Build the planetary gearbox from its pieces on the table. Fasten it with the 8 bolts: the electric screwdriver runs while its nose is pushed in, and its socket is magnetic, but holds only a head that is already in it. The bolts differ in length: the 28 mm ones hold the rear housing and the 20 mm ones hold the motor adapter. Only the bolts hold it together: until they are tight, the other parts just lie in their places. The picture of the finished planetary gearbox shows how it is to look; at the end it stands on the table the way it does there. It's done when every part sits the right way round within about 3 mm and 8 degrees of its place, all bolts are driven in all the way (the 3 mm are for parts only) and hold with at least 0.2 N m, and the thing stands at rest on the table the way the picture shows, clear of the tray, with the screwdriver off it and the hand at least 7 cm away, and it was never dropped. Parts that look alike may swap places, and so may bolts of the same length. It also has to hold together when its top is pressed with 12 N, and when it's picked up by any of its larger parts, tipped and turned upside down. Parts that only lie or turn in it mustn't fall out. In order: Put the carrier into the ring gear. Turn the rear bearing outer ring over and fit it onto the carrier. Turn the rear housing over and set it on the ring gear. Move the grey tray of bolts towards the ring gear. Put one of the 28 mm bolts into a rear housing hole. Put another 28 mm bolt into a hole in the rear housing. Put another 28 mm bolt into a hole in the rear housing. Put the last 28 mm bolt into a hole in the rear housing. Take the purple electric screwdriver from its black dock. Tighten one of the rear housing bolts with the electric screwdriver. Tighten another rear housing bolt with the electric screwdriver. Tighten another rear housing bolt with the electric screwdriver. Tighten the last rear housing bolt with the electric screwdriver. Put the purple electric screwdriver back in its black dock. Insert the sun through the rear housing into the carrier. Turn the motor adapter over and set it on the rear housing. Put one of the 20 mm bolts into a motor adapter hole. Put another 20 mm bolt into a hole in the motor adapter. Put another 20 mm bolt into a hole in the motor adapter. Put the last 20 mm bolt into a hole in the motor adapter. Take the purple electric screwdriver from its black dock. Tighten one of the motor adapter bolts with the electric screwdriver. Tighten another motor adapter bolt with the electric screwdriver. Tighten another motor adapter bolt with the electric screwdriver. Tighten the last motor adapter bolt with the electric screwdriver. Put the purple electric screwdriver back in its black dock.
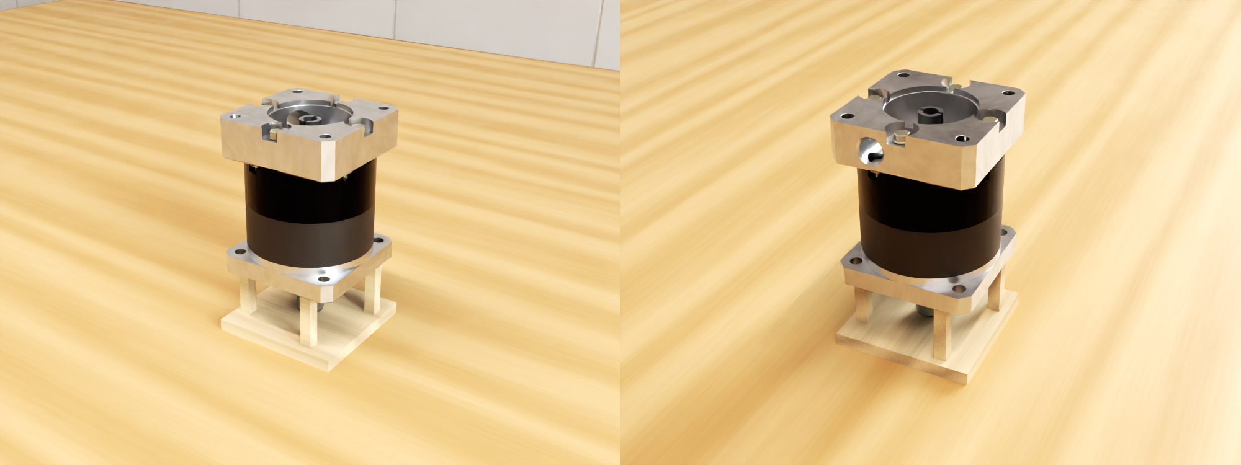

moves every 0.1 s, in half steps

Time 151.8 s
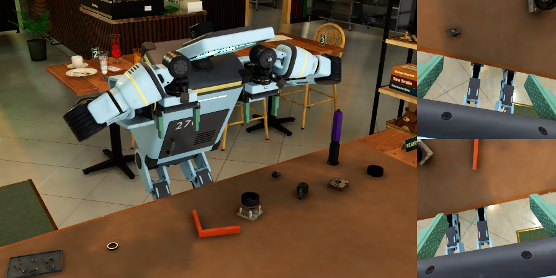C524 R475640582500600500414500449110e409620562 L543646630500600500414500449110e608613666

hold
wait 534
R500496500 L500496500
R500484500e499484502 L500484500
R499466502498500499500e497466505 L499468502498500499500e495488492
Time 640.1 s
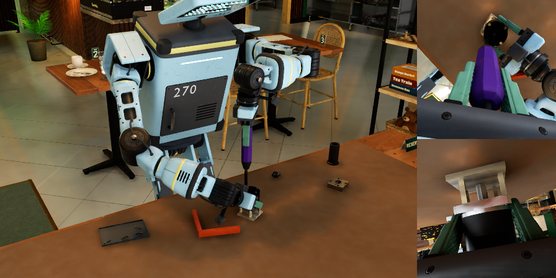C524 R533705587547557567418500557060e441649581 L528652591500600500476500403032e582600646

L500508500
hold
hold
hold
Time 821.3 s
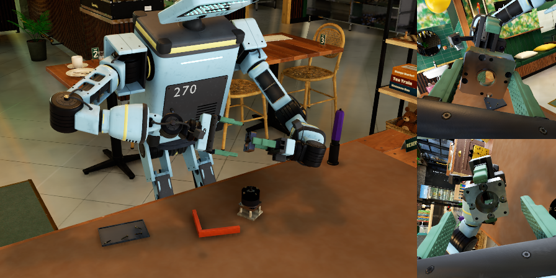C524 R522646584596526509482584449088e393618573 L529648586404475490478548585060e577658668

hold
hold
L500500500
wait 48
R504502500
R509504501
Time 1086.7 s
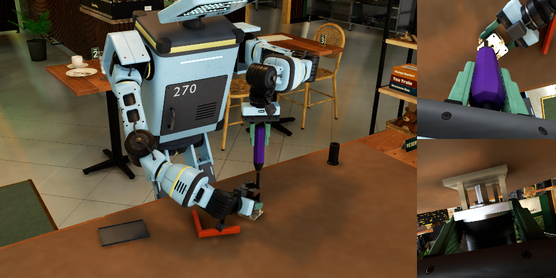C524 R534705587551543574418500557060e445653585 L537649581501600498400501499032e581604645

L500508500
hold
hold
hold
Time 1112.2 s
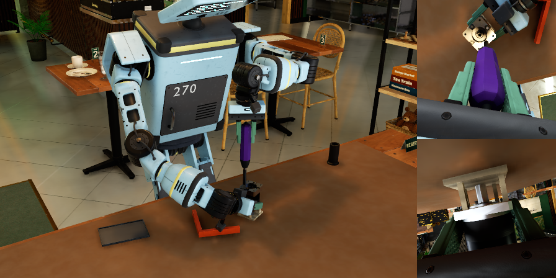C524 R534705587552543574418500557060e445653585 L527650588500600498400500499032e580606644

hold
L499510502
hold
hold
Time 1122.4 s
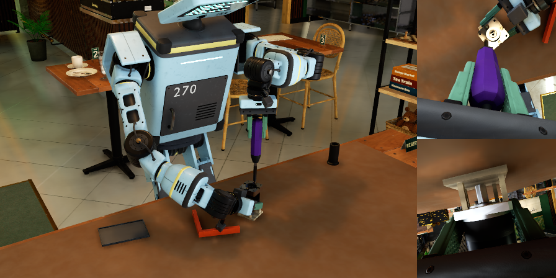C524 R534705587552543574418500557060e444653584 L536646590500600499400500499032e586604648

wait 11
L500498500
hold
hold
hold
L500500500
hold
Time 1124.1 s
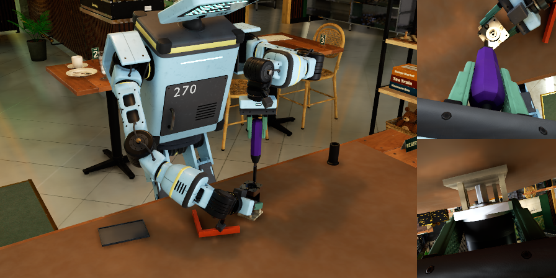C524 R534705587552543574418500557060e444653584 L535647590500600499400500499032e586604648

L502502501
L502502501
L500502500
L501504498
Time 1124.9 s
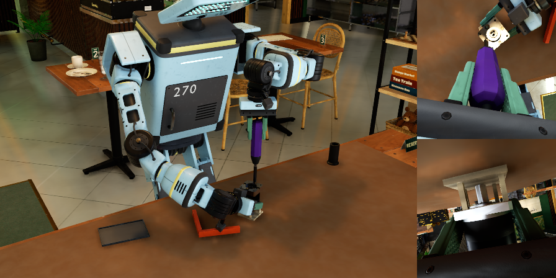C524 R534705587552543574418500557060e444653584 L536648590500600498400500499032e586604648

L499510497
L499510497
L498512499
L498510499
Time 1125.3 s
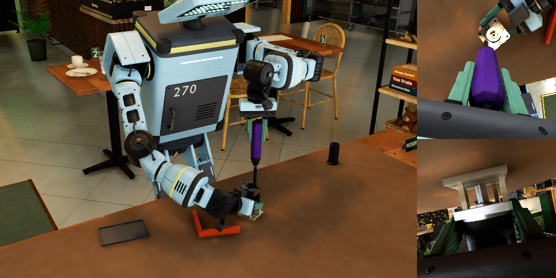C524 R534705587552543574418500557060e444653584 L536648590500600499400500498032e586605648

L500510500
L500510500
L499510502
hold
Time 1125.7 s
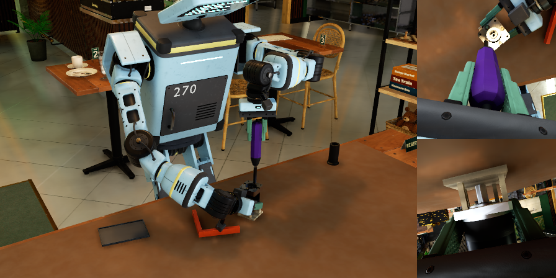C524 R534705587552543574418500557060e444653584 L535649590501600498400501499032e586605648

hold
L500510500
hold
hold
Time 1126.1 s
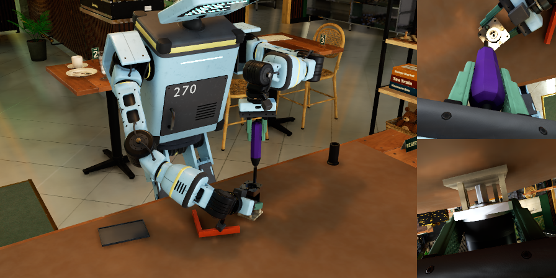C524 R534705587552543574418500557060e444653584 L535649590501600498400501499032e586605648

L500510500
hold
hold
hold
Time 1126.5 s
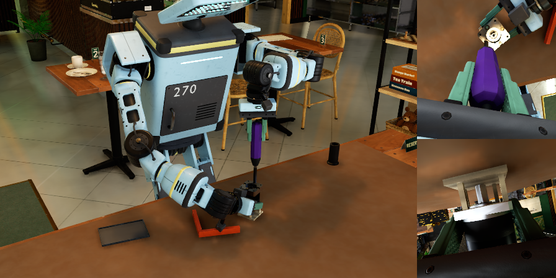C524 R534705587552543574418500557060e444653584 L536649590501600498400501499032e586605648

L501510498
hold
hold
L498508499500500500500
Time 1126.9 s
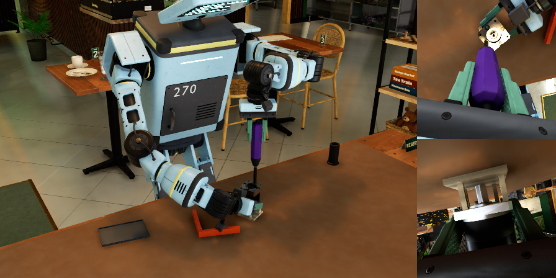C524 R534705587552543574418500557060e444653584 L536649590500600498400500498032e586605648

L500510500
hold
L501510498
hold
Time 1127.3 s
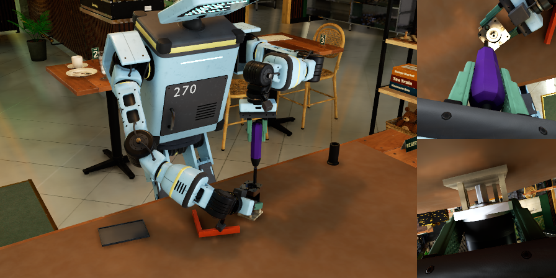C524 R534705587552543574418500557060e444653584 L536649590500600499400500498032e586605648

L501510498
L500512500
hold
hold
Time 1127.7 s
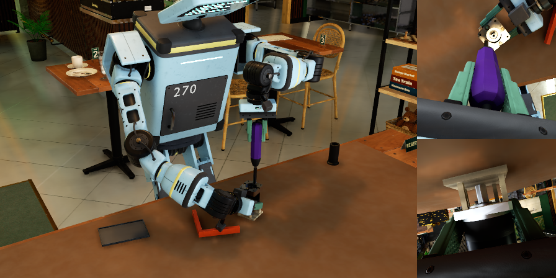C524 R534705587552543574418500557060e444653584 L536649590500600498400500498032e586605648

hold
L500512500
hold
hold
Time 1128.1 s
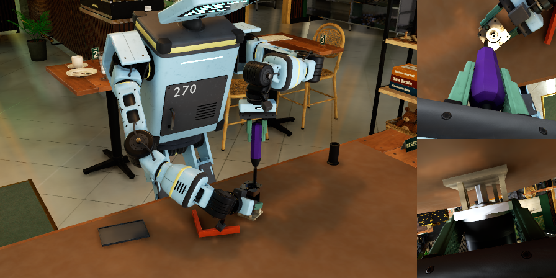C524 R534705587552543574418500557060e444653584 L536649590501600498400501498032e586605648

L500512500
L499512502
hold
L500512500
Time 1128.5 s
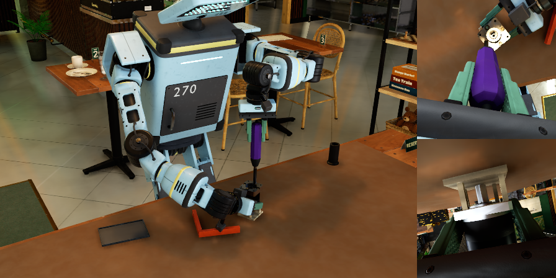C524 R534705587552543574418500557060e444653584 L535650590501600498400501498032e586605648

hold
L499512497
L498514499
hold
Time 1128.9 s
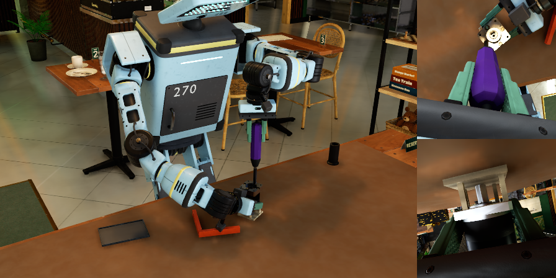C524 R534705587552543574418500557060e444653584 L535650590501600498400501498032e585606648

L500514500
hold
hold
hold
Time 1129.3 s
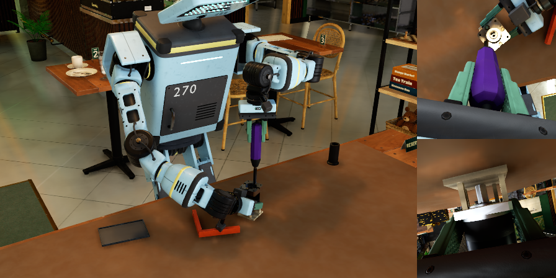C524 R534705587552543574418500557060e444653584 L535650590501600498400501498032e586606648

hold
hold
hold
hold
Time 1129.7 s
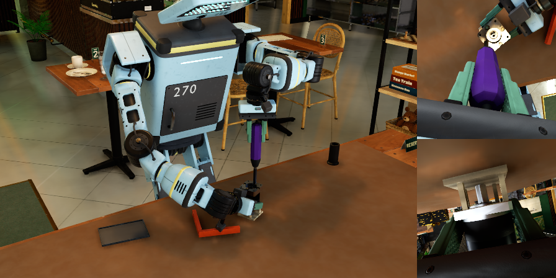C524 R534705587552543574418500557060e444653584 L535650590501600498400501498032e586606648

hold
L501510498
L500510500
hold
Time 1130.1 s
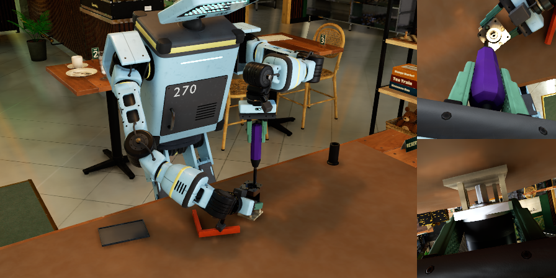C524 R534705587552543574418500557060e444653584 L535650590501600498400501498032e586606648

hold
hold
hold
hold
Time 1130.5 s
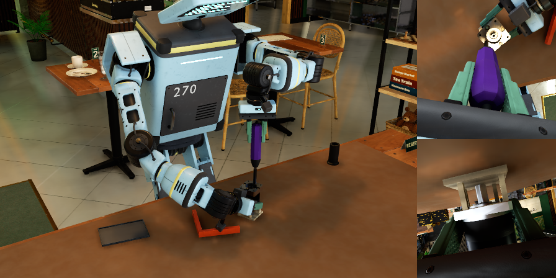C524 R534705587552543574418500557060e444653584 L535650590501600498400501498032e586606648

hold
hold
hold
hold
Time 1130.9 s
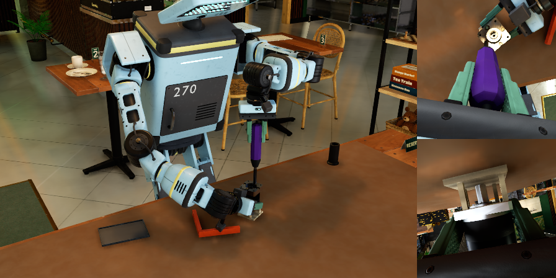C524 R534705587552543574418500557060e444653584 L536650590501600498400501498032e586606648

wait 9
L500506500
L500504500
L500500500
L500496500
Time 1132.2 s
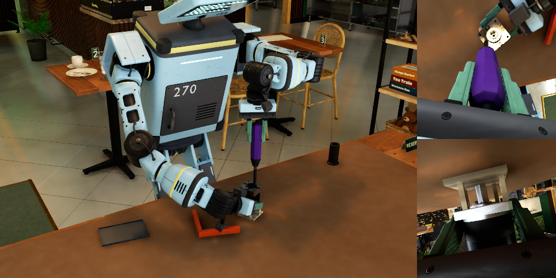C524 R534705587552543574418500557060e444653584 L536649590501600498400501498032e586606648

L497488498
L494480494
L491472488
L490478478
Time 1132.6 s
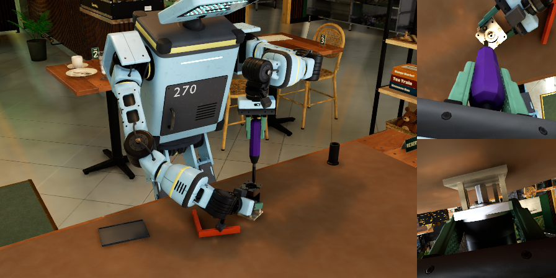C524 R534705587552543574418500557060e444653584 L534646588500600499400500499032e584604647

L485490467
L479498461
L478502463e467492477
L482502468
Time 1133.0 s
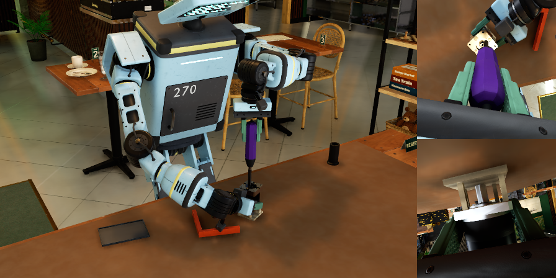C524 R534705587552543574418500557060e444653584 L530646581500600499400500498032e577602642

L489502477
L494500487
L497500493
hold
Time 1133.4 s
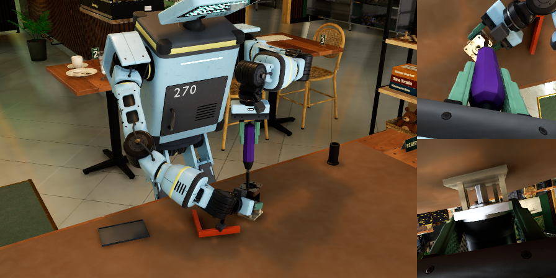C524 R534705587552543574418500557060e444653584 L529646578500600498400500499032e574602640

hold
hold
hold
hold
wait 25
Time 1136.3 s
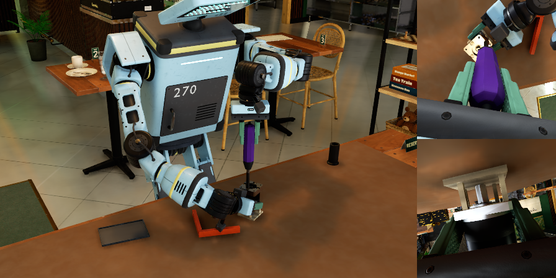C524 R534705587552543574418500557060e444653584 L529646578500600498400500498032e574602640

hold
hold
hold
hold
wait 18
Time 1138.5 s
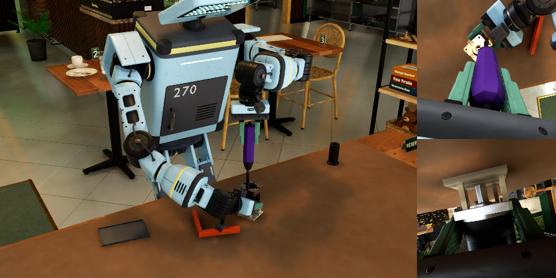C524 R534705587552543574418500557060e444653584 L529646578500600498400500498032e574602640

hold
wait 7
L501498503
hold
L500498504
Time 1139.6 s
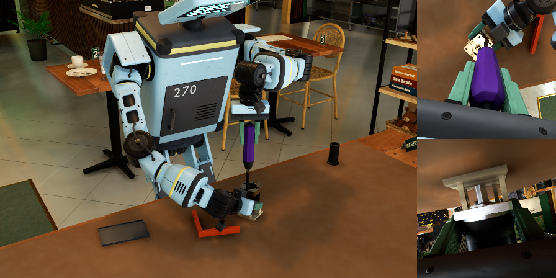C524 R534705587552543574418500557060e444653584 L529646578500600498400500498032e574602640

L499498506
L499500506
L500500504
L501500503
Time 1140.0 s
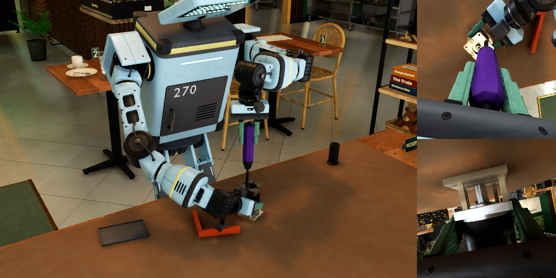C524 R534705587552543574418500557060e444653584 L528646580500600498400500498032e575603641

L501500503
hold
L500500500
hold
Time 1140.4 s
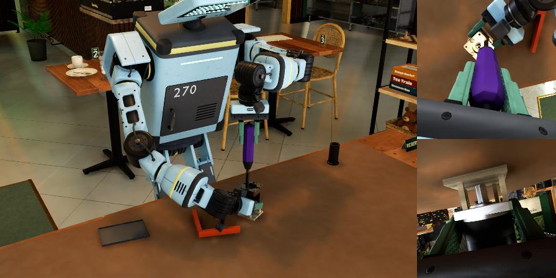C524 R534705587552543574418500557060e444653584 L528647580500600499400500498032e575603641

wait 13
L500498500
hold
L500500500
hold
L500502500
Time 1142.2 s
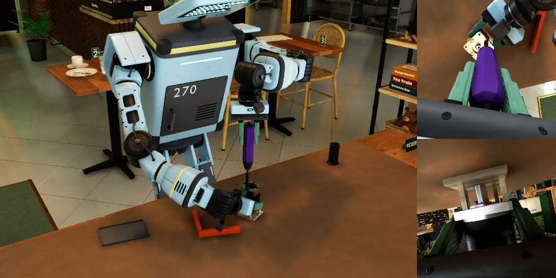C524 R534705587552543574418500557060e444653584 L528647580500600498400500498032e575603641

L500504500
hold
L501506498
L501508498
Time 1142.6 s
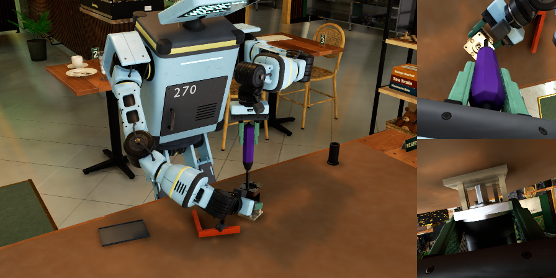C524 R534705587552543574418500557060e444653584 L528647580500600498400500498032e575603641

L500508500
L500508500
L501510498
L499512497
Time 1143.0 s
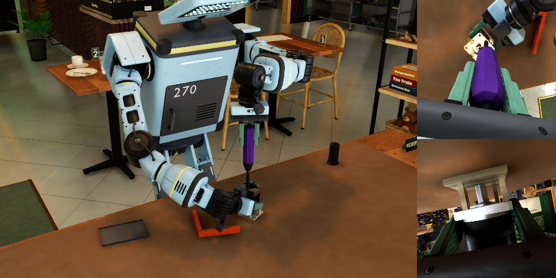C524 R534705587552543574418500557060e444653584 L528648580501600498400501499032e575603641

L500512500
L502512501
L500514500
L500514500
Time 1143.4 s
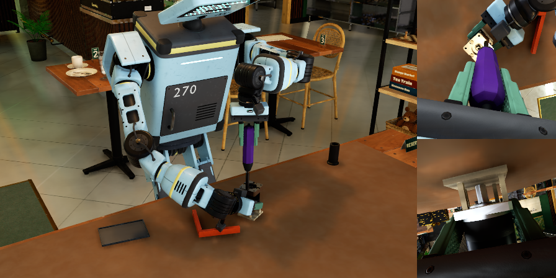C524 R534705587552543574418500557060e444653584 L528648580500600498400500499032e575604641

hold
hold
L498514499
hold
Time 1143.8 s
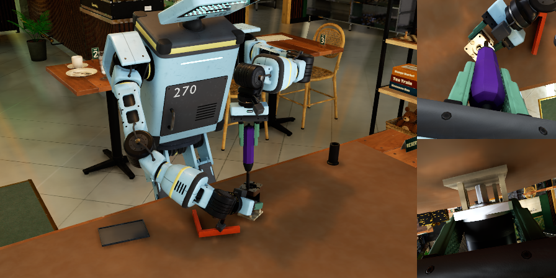C524 R534705587552543574418500557060e444653584 L529648580501600497400501498032e575604641

L500514500
hold
L504516498
hold
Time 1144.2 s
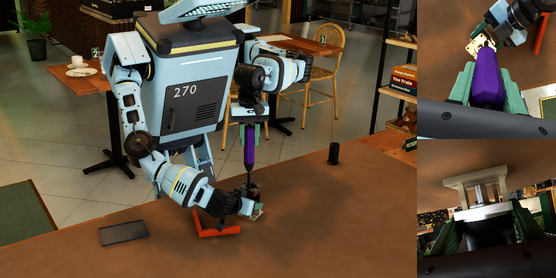C524 R534705587552543574418500557060e444653584 L529648579502600498400502498032e575603641

L495516501
hold
L503518502
hold
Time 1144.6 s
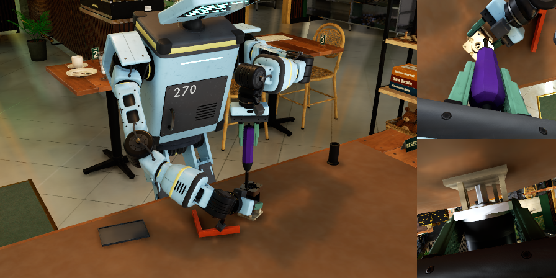C524 R534705587552543574418500557060e444653584 L529648580501600500400501498032e575604641

hold
hold
hold
hold
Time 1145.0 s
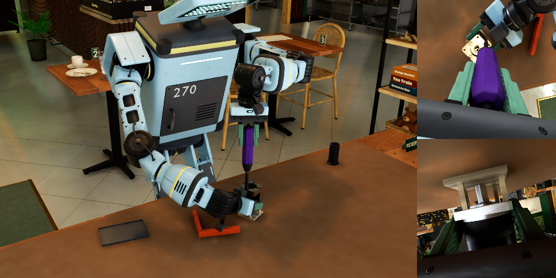C524 R534705587552543574418500557060e444653584 L528648579499600497400499499032e576604641

L505518503
hold
hold
hold
